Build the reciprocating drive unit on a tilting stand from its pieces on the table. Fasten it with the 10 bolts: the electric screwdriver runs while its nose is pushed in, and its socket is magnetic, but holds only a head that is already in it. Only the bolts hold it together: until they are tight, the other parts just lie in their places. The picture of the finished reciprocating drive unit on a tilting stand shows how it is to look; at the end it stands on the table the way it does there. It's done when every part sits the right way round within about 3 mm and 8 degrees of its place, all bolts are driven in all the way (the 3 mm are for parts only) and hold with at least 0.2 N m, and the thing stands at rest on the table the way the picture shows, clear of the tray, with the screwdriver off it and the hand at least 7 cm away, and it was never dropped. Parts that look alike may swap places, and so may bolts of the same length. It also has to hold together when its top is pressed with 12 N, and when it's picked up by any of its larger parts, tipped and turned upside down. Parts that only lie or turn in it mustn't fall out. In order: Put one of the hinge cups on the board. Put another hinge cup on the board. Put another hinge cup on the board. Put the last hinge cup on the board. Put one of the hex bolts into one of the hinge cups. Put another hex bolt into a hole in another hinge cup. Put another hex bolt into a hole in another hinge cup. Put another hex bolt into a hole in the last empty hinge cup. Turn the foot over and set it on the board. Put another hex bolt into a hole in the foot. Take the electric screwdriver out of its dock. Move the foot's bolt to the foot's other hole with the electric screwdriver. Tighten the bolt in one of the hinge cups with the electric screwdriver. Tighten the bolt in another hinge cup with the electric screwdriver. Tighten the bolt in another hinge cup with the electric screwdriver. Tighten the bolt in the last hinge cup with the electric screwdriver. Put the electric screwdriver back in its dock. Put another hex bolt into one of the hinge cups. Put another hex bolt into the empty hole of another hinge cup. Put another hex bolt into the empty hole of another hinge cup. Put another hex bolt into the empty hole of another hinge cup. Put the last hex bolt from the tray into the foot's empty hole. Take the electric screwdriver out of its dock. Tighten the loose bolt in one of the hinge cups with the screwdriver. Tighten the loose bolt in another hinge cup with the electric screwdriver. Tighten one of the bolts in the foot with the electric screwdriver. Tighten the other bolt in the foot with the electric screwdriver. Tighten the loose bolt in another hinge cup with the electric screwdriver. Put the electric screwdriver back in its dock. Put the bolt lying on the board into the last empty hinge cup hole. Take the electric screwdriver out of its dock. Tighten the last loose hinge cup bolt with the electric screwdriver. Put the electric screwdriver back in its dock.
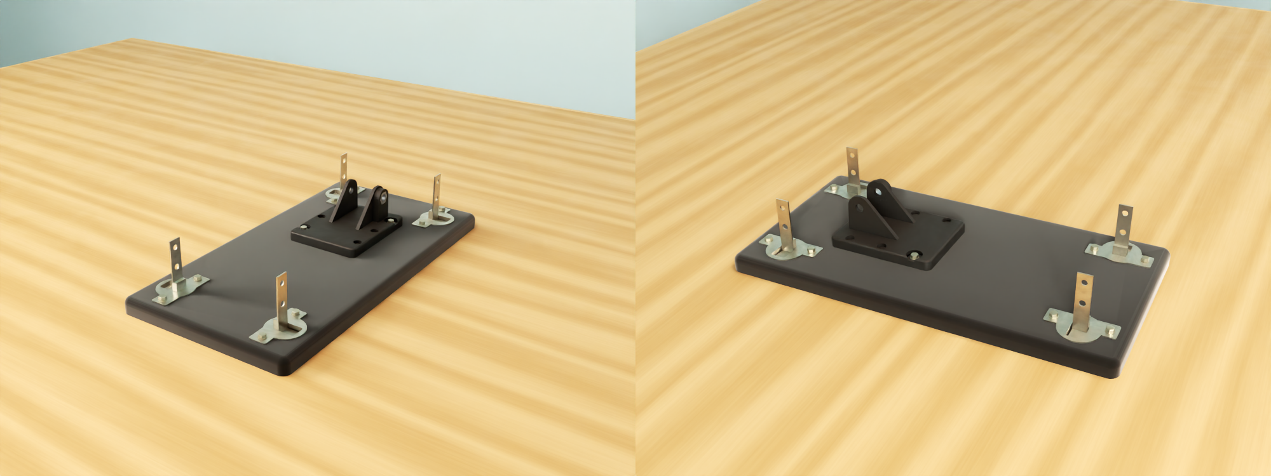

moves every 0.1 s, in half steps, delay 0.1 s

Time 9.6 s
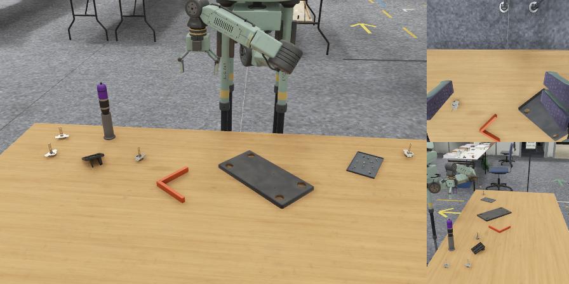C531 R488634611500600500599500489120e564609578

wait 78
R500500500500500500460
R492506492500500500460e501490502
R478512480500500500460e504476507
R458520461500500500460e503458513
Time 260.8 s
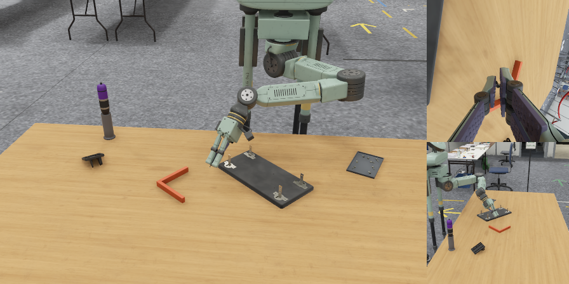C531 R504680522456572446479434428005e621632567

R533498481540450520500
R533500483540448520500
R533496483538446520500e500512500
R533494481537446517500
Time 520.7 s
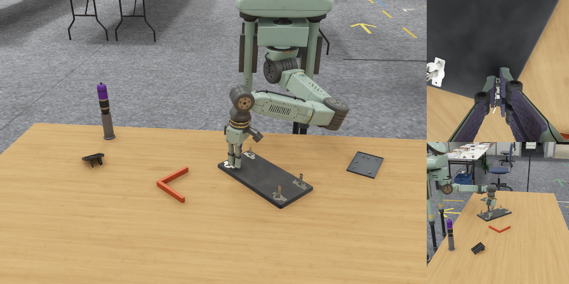C531 R520688537494600506448502415005e606654560

hold
hold
hold
hold
hold
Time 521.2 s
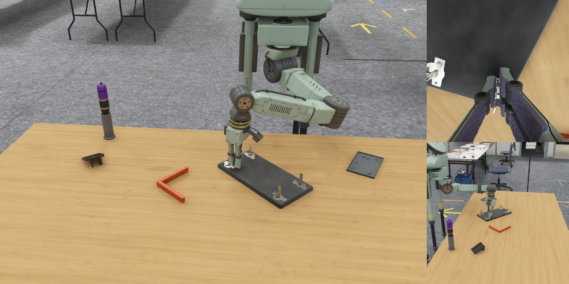C531 R520688537494600506448502415005e606653560

hold
hold
hold
hold
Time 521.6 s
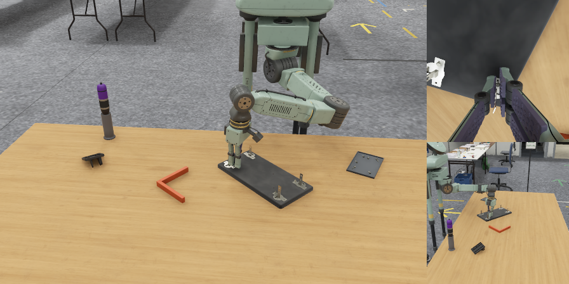C531 R520688537494600506448502415005e606653560

hold
hold
R500504502
hold
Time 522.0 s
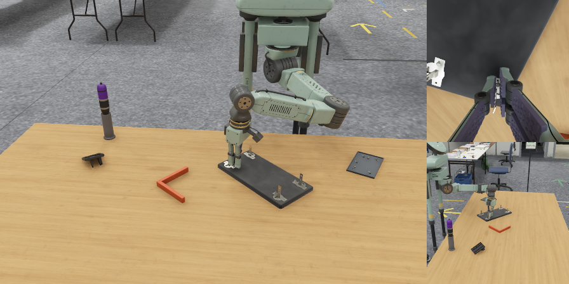C531 R520688537494600506448502415005e606653560

R500502502
R500502502
hold
R502502500
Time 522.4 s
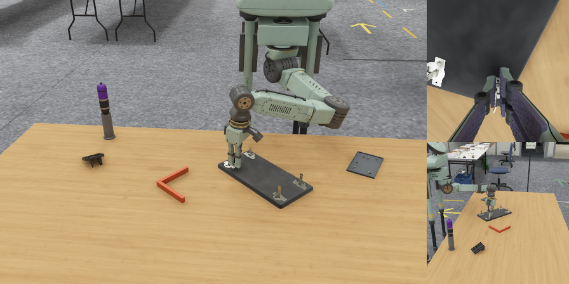C531 R520688537494600506448502415005e606653560

hold
R502504499
R500502498
hold
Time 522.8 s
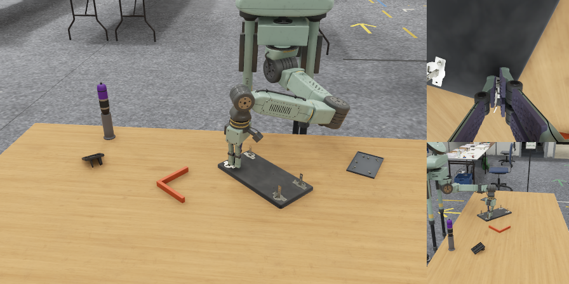C531 R520688537494600506448502415005e606654561

hold
R499504498
hold
R498502500
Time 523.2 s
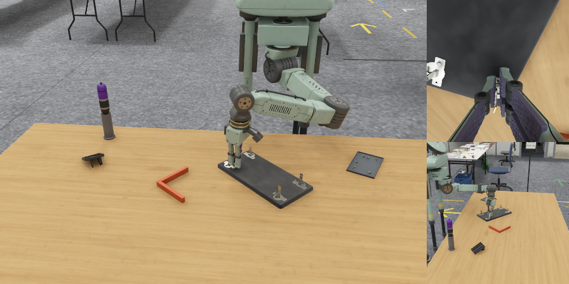C531 R520688537494600506448502415005e606654560

hold
R500504500
hold
R502502500
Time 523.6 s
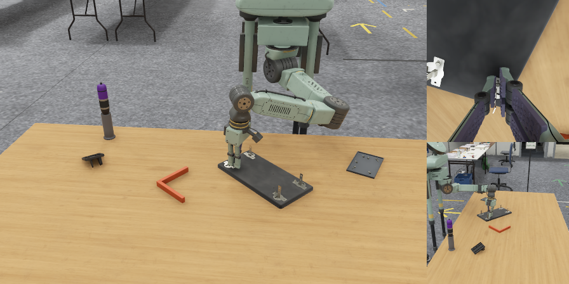C531 R520689537494600506448502415005e606654560

R502502500
R502504500
R500504500
R500504500
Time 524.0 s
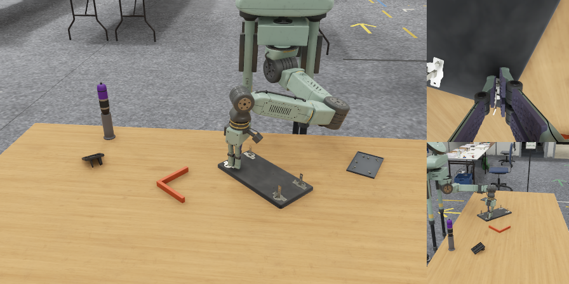C531 R520689537494600506448502415005e606654561

hold
hold
hold
hold
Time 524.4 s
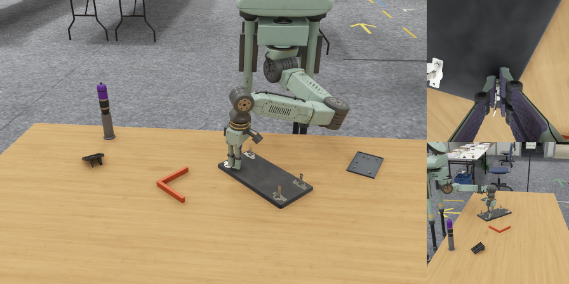C531 R520690537494600506448502415005e606654561

hold
hold
R500502498
Re451612506
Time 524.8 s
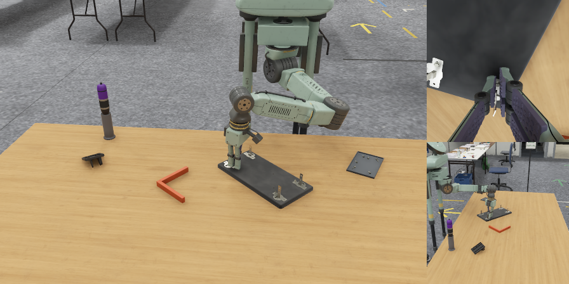C531 R520690537494600506448502415005e606654561

hold
R501506502
hold
hold
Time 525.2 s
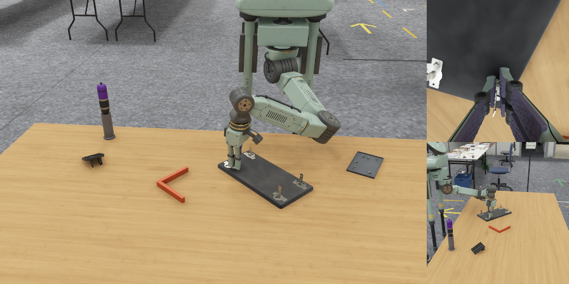C531 R520690537495600506448502415005e600668561

hold
hold
hold
hold
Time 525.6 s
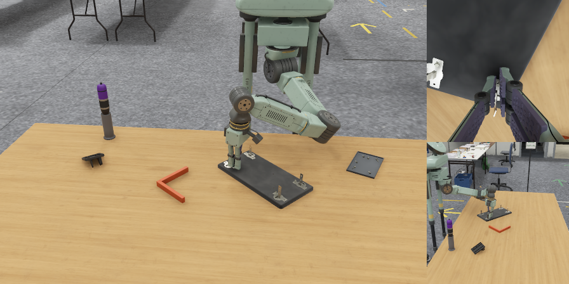C531 R520690537495600506448502415005e600668561

hold
R499502498
hold
R500504500
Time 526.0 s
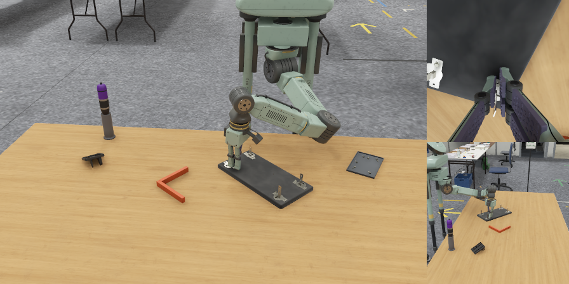C531 R520690537494600506448502415005e600668561

hold
hold
R500502502
hold
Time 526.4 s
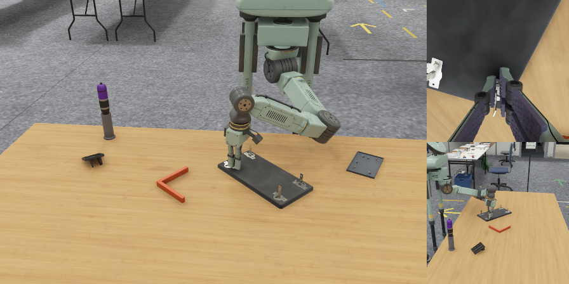C531 R520690537494600506448502415005e600669562

R498504500
hold
R500502498
hold
